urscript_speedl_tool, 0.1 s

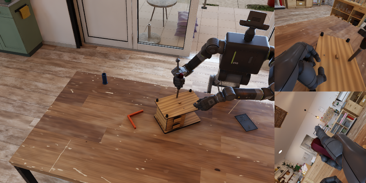R 312 951 1098, 56 -28 -78, -82 -10 -56, 0, tips 67 95 78, 21 34 81, 5 28 68, -11 27 64, -27 39 72. L 386 1096 1046, -52 67 52, 71 0 71, 6, tips 17 -32 106, 18 -62 108, 6 -44 74, -10 -41 65, -21 -39 59. Base. Camera 2065, -1 69 73, 100 1 0

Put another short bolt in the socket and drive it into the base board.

speedl(in_tool([0.000, 0.000, 0.000, 0.00, 0.00, 0.00]), a=5) # right
rq_move(255) # right
set_thumb([0.000, 0.000, 0.000]) # right
set_index([0.000, 0.000, 0.000]) # right
set_middle([0.000, 0.000, 0.000]) # right
set_ring([0.000, 0.000, 0.000]) # right
set_little([0.000, 0.000, 0.000]) # right
speedl(in_tool([0.000, 0.000, 0.000, 0.00, 0.00, 0.00]), a=5) # left
rq_move(241) # left
set_thumb([0.000, 0.000, 0.000]) # left
set_index([0.000, 0.000, 0.000]) # left
set_middle([0.000, 0.000, 0.000]) # left
set_ring([0.000, 0.000, 0.000]) # left
set_little([0.000, 0.000, 0.000]) # left
set_base([0.000, 0.000, 0.00])
